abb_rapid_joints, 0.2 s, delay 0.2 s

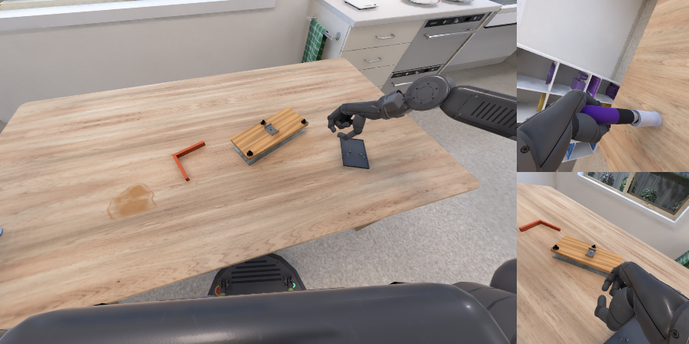R joints 112 71 -115 104 112 -41 -2, 481 -268 156, -13 28 -95, 87 49 2, 2, tips 17 35 106, 18 59 107, 6 43 74, -10 40 66, -22 39 60. L joints 90 98 -84 75 51 -86 51, 245 796 177, -34 4 -94, -17 -98 3, 0, tips 18 -43 122, 23 -52 124, 5 -45 120, -10 -43 56, -22 -42 51. Torso joints 241. Base. Head -3 53. Camera 107 -2 555, 53 -4 -85, -6 -100 1
T_ROB_R: MoveAbsJ [112.0,70.6,-115.4,103.8,112.5,-41.3,-1.7], vmax, fine, tool0;
T_ROB_R: g_MoveTo 1.6;
T_ROB_R: Set_thumb [17.5,34.5,106.4];
T_ROB_R: Set_index [18.3,59.0,107.4];
T_ROB_R: Set_middle [6.1,43.3,74.3];
T_ROB_R: Set_ring [-9.6,40.4,66.4];
T_ROB_R: Set_little [-21.6,39.4,59.9];
T_ROB_L: MoveAbsJ [90.4,98.0,-84.1,74.7,50.8,-85.6,50.8], vmax, fine, tool0;
T_ROB_L: g_MoveTo 0.0;
T_ROB_L: Set_thumb [18.3,-43.2,122.5];
T_ROB_L: Set_index [23.2,-52.3,124.4];
T_ROB_L: Set_middle [4.9,-44.5,119.8];
T_ROB_L: Set_ring [-10.3,-43.0,55.9];
T_ROB_L: Set_little [-21.8,-41.9,51.1];
Set_torso [241.1];
Set_base [0.0,0.0,0.0];
Set_head [-3.4,52.8];

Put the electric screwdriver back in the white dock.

T_ROB_R: MoveAbsJ [112.0,70.7,-115.4,103.8,112.4,-41.3,-1.6], vmax, fine, tool0;
T_ROB_R: g_MoveTo 1.2;
T_ROB_R: Set_thumb [17.5,34.6,106.4];
T_ROB_R: Set_index [18.1,59.1,107.3];
T_ROB_R: Set_middle [6.1,43.2,74.3];
T_ROB_R: Set_ring [-9.7,40.2,65.7];
T_ROB_R: Set_little [-21.5,39.4,59.5];
T_ROB_L: MoveAbsJ [90.2,98.2,-84.5,74.6,51.1,-84.9,51.0], vmax, fine, tool0;
T_ROB_L: g_MoveTo 0.4;
T_ROB_L: Set_thumb [22.0,-59.2,116.0];
T_ROB_L: Set_index [20.3,-39.5,118.4];
T_ROB_L: Set_middle [5.7,-43.9,119.4];
T_ROB_L: Set_ring [-10.1,-42.8,55.9];
T_ROB_L: Set_little [-21.4,-42.0,51.2];
